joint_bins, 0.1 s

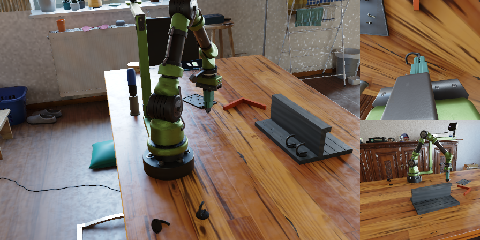R joints -50 23 4 113 -15 52 -1, 228 303 829, -2 -1 -100, 67 -75 0, 3. Camera -171 -1057 1447, 18 88 -44, 97 -22 -4

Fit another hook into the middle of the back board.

132 127 130 127 116 137 101 1
